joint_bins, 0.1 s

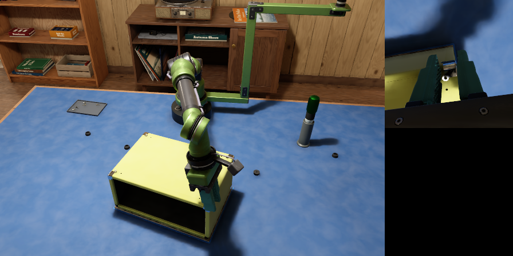R joints -1 57 25 38 -39 94 91, 598 135 163, 10 20 -97, 96 -26 5, 24. Camera 1140 166 814, -78 -11 -61, -13 99 -1

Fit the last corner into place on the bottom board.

128 128 128 128 128 129 128 73
